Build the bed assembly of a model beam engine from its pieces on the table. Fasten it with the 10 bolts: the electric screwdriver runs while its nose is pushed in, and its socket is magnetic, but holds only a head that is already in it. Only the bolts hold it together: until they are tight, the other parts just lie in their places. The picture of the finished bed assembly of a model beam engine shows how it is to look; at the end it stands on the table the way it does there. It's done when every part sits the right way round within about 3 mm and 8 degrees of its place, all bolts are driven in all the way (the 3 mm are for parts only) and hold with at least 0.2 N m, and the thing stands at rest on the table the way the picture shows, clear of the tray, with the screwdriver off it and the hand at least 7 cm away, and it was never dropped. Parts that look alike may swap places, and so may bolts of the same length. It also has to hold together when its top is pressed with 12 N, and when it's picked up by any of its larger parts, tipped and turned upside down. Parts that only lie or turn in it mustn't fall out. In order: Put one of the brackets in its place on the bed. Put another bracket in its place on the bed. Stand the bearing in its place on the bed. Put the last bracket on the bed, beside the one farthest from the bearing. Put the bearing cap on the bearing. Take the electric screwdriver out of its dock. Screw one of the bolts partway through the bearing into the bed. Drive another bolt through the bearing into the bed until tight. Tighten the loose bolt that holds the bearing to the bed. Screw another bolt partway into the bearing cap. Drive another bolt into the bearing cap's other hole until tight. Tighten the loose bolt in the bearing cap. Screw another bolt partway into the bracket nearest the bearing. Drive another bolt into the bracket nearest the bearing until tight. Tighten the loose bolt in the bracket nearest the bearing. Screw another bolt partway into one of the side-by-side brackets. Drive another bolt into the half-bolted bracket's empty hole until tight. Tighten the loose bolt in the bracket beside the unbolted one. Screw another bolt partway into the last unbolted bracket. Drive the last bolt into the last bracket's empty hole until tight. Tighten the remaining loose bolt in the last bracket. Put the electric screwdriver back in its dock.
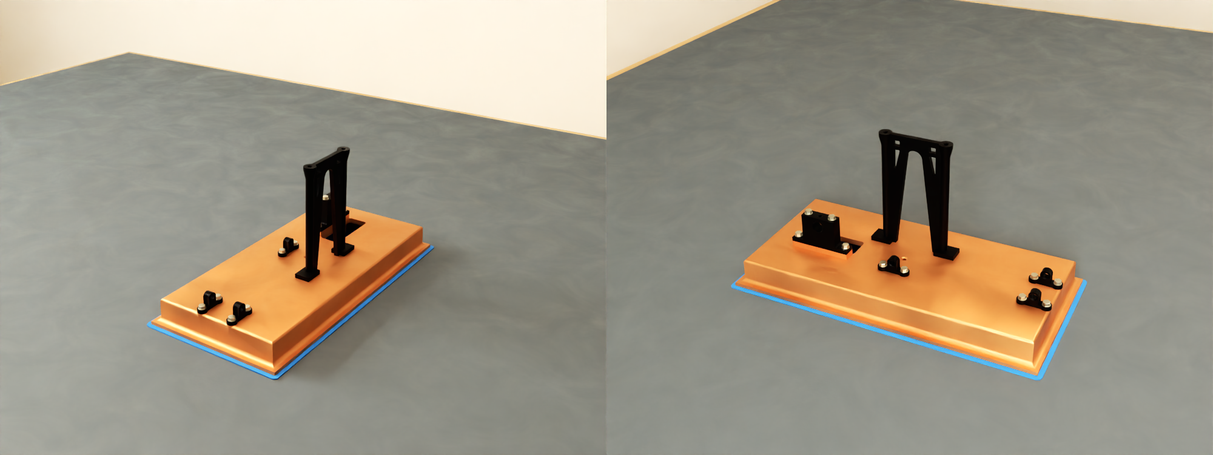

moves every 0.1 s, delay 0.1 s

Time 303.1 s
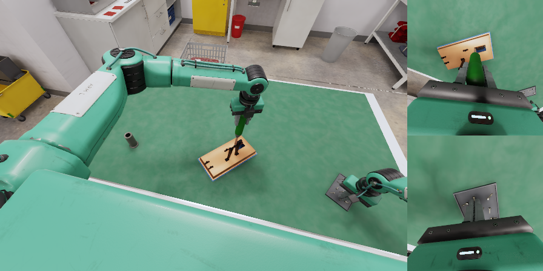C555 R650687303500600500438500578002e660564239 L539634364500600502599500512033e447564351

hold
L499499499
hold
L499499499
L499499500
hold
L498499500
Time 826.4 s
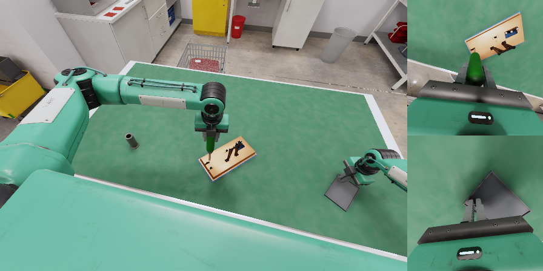C555 R662689325500600500504500400006e654587244 L506633343500600503600500495033e413574346

R500498496
R500498496
R500498495
R500498495
R500499495
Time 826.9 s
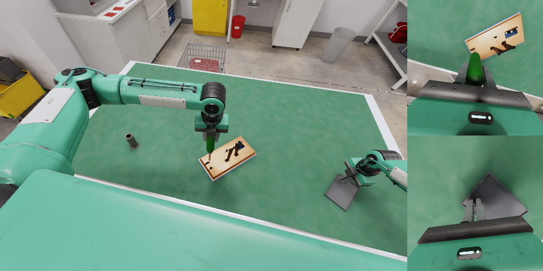C555 R662689323500600500504500400006e654587242 L506633343500600503600500495033e413574346

R500500496
R499500497
R499499497500501500515
R499499498500501500504
hold
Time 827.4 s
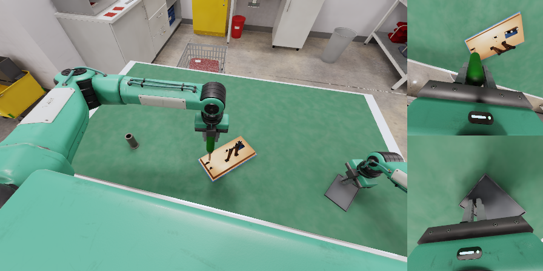C555 R663689322500600500503500400021e654586241 L506633343500600503600500495033e413574346

R497499500
R496499500
R494499500
R493498499
R494498498
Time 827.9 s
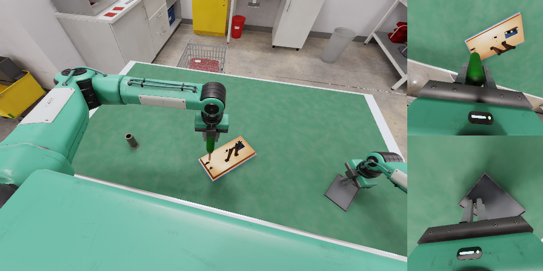C555 R661689322500600500503500400010e654587241 L506633343500600503600500495033e413574346

R496498498
R496499499
hold
R498498499
R498498499
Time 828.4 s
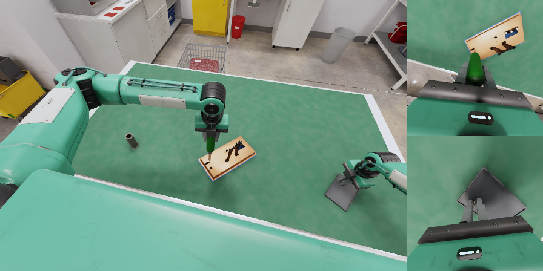C555 R660689321500600500503500400010e654586241 L506633343500600503600500495033e413574346

hold
hold
hold
hold
hold
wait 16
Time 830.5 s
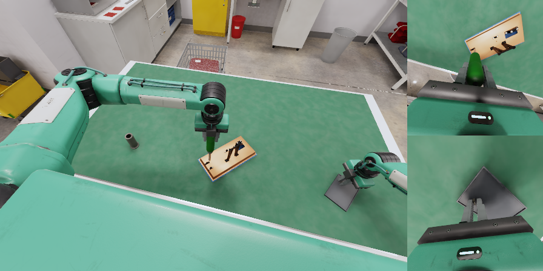C555 R660689321500600500503500400010e654586241 L506633343500600503600500495033e413574346

hold
hold
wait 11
R498499500
R497499500
R496499500
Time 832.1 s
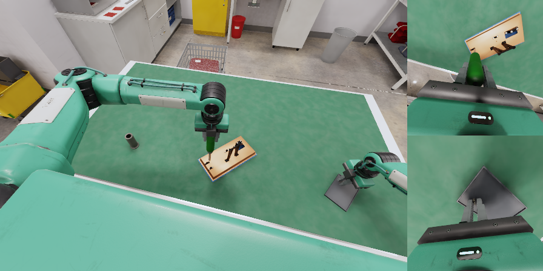C555 R659689322500600500503500400010e654586241 L506633343500600503600500495033e413574346

hold
hold
R498498499500500500490
hold
hold
hold
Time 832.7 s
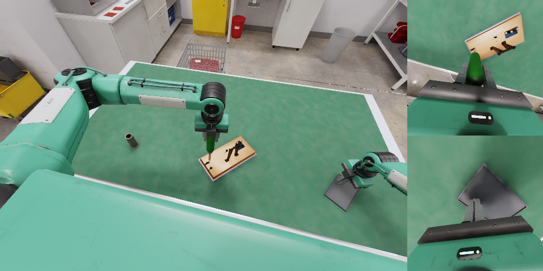C555 R658689322500600500503500400001e654586241 L506633343500600503600500495033e413574346

hold
hold
hold
hold
hold
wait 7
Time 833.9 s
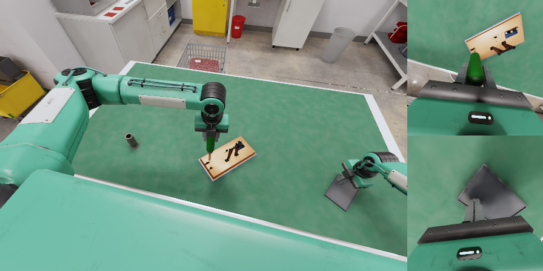C555 R659689322500600500503500400002e654586241 L506633343500600503600500495033e413574346

hold
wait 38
L498499500
L497501500
L497502500
L498502499
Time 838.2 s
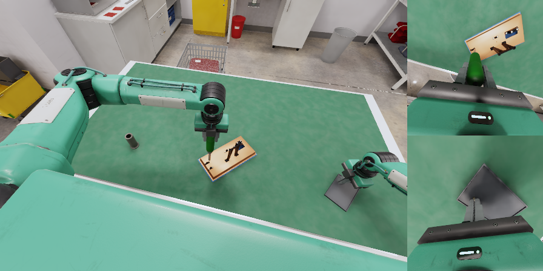C555 R658689322500600500503500400002e654586241 L506633343500600503600500495033e413575345

L498502499
hold
L499501499
hold
L499500499
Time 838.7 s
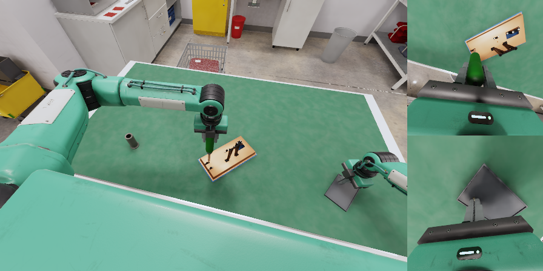C555 R659689322500600500503500400002e654586241 L506635343500600503600500495033e413576345

L499499499
L498500499
hold
L499499499
L499499499
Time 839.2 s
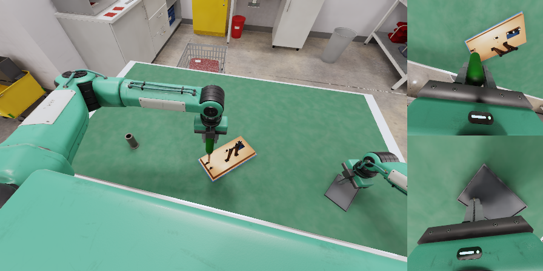C555 R659689322500600500503500400002e654586241 L506636343500600503600500495033e412576345

L499500498
L499500499
L499500500
hold
L499499499
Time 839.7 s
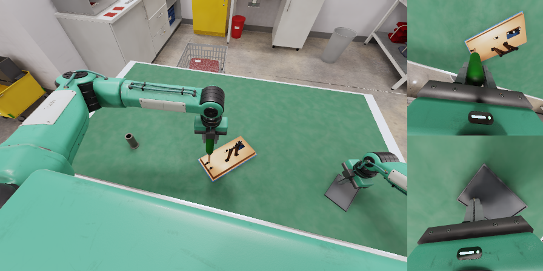C555 R659689322500600500503500400002e654586241 L506637343500600503600500495033e413576345

L499499499
L499500498
L499500499
hold
L499499499
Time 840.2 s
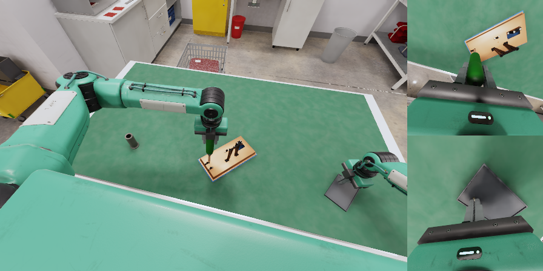C555 R659689322500600500503500400002e654586241 L506637343500600503600500495033e413577345

L499499499
L499499499
L499499499
L499500499
hold
L499498499
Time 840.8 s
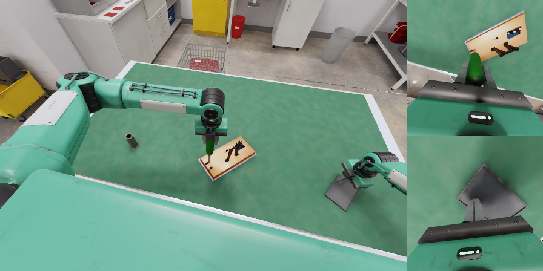C555 R659689322500600500503500400002e654586241 L506638343500600503600500495033e413577345

hold
hold
hold
hold
hold
hold
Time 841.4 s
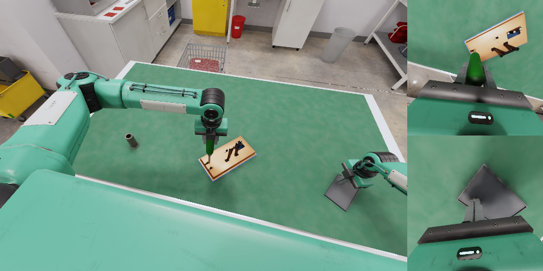C555 R658689322500600500503500400002e654586241 L506638343500600503600500495033e413577345

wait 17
L499498500
hold
L499498500
hold
hold
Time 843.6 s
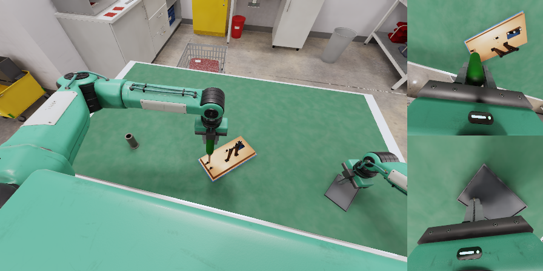C555 R659689322500600500503500400002e654586241 L506638343500600503600500495033e413577345

hold
L498498499
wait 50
L498499499
L499501499
L499502499
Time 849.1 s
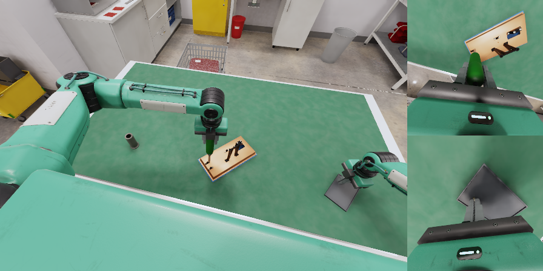C555 R658689322500600500503500400002e654586241 L506638343500600503600500495033e413577345

L499502499
L498503500500500500500
hold
hold
hold
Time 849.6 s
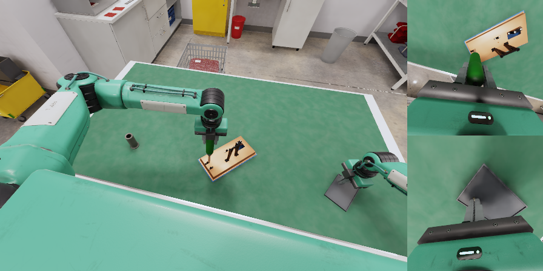C555 R659689322500600500503500400002e654587241 L506639344500600503600500495033e413578345

hold
hold
L498502499
hold
hold
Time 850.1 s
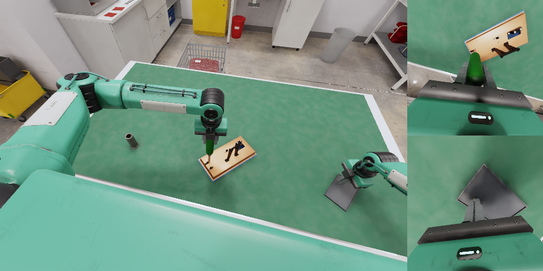C555 R658689322500600500503500400002e654587241 L506639344500600503600500495033e413578345

hold
L498502499
hold
L498503499
hold
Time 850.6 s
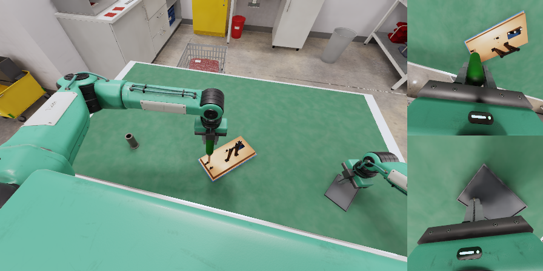C555 R658689322500600500503500400002e654587241 L506639343500600503600500495033e413578345

hold
hold
L498503499
hold
L499503499
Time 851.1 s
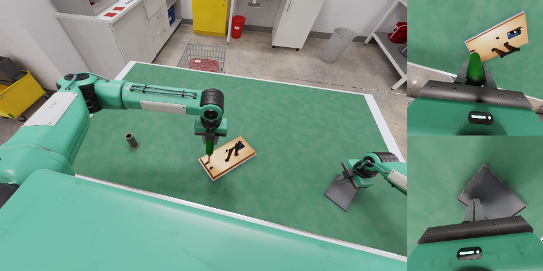C555 R659689322500600500503500400002e654587241 L506639343500600503600500495033e413578345

hold
L499503500
L498503500
L498502499
L498501499
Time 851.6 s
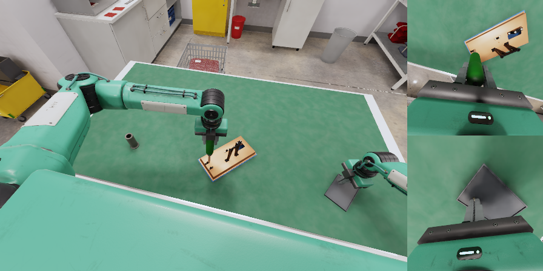C555 R659689322500600500503500400002e654587241 L506639344500600503600500495033e413578345

L498500499
L498499499
L499499499
hold
hold
